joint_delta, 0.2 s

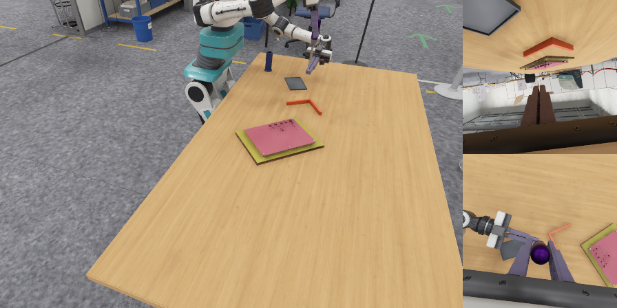R joints 105 21 -80 84 89 -100 63, 537 -79 327, 26 0 -97, 0 -100 0, 32. L joints 52 12 -47 52 117 -75 92, 532 -68 136, -16 -95 -26, 99 -17 0, 2. Torso joints 343. Base. Camera 647 -1538 783, -26 72 -64, 94 34 0

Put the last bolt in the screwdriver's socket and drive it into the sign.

R500500501501500499501468 L500500500500500500499501 B500500500
